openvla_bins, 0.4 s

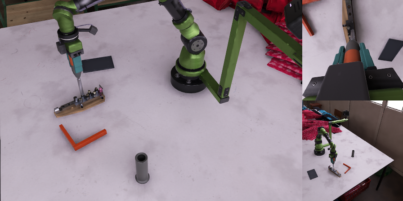R -282 -129 1080, 0 71 70, -59 -57 58, 35. Camera 858, -1 -71 -70

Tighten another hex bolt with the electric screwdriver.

128 128 128 128 128 128 0
